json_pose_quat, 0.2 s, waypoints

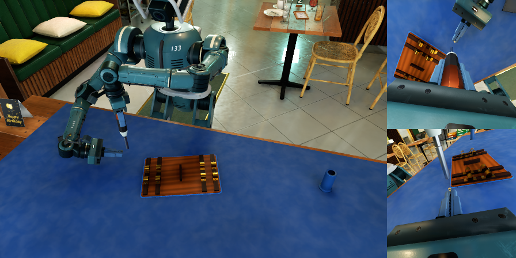R 500 -72 819, -42 86 -29, 90 44 0, 2. L 482 -37 990, 0 -1 -100, -74 -67 0, 31. Base. Camera 1201 518 1663, -72 -26 -64, -32 95 -3
{"right": {"position": [0.500, -0.072, 0.819], "rotation": [0.507, -0.424, -0.681, -0.315], "gripper": 0.002}, "left": {"position": [0.482, -0.037, 0.990], "rotation": [0.003, 0.914, -0.405, 0.003], "gripper": 0.031}, "base": [0.000, 0.000, 0.000]}

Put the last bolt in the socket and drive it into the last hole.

{"right": {"position": [0.495, -0.060, 0.822], "rotation": [0.507, -0.425, -0.680, -0.315], "gripper": 0.000}, "left": {"position": [0.482, -0.037, 0.992], "gripper": 0.000}}
